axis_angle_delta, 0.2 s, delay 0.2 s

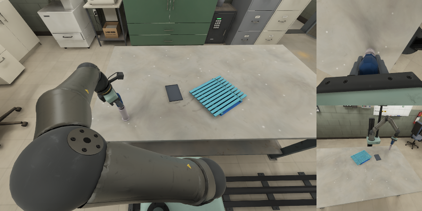R 387 343 163, 15 -21 -97, -83 -56 0, 33. Base. Camera 5 149 674, 57 -1 -82, -2 -100 0

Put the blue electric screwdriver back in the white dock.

position: 0.0 -0.1 -0.9; rotation: -0.04 -0.57 0.82 0.1; gripper: 2.4
